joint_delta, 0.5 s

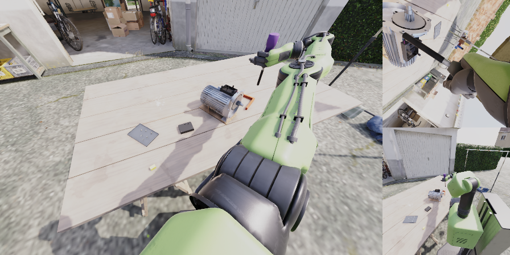R joints -16 94 6 110 -5, 309 -729 320, 96 -18 -20, 15 97 -19, 0, tips 19 61 119, 15 66 125, 6 41 74, -9 35 65. Torso joints 576. Base. Head -48 50. Camera 104 -59 567, 43 -48 -77, -74 -67 0

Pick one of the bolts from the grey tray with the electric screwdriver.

R505514603435507500t501518489i506468485m500500498r500502496 B499500502 E500500
